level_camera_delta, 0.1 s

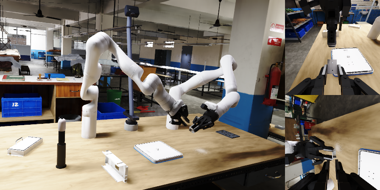R 256 337 1193, 67 64 36, -57 77 -30, 14. L 326 381 1233, -77 50 -41, -47 0 88, 25. Camera 551, 1 18 98, 100 -8 0

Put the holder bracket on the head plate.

R503503501 L500500500500500500475
